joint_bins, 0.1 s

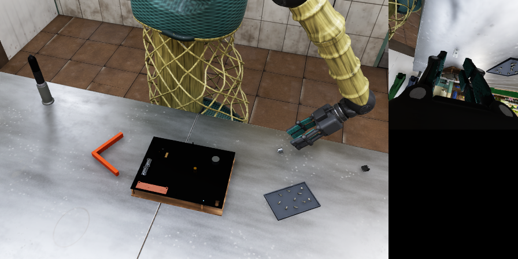R joints 111 14 26 93 -56 -82 2, 648 -257 828, -51 -53 -67, 72 -69 0, 40. Torso joints 674. Base. Camera 948 -1116 1762, -46 51 -73, 75 66 0

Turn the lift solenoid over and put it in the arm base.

133 134 128 136 123 141 131 90 128 128 128 128
